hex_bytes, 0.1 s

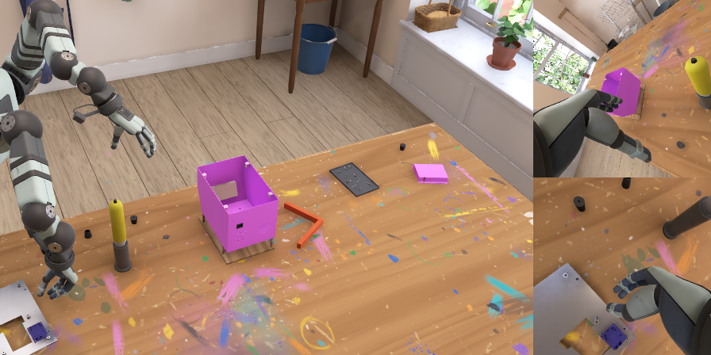R -456 1167 948, -57 74 -36, 53 66 53, 18, tips 13 24 105, 20 54 105, 5 54 105, -9 34 55. L -286 938 1242, 0 100 0, -97 0 23, 81, tips 13 10 103, 18 -89 104, 3 -89 105, -11 -90 102. Base. Camera 1218, 4 63 78, 100 -7 0

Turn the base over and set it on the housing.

7FD80F8287D78017FAC6D800800800800800800800800800800800800800800800800800800000800800800800800800800800800800800800800800800
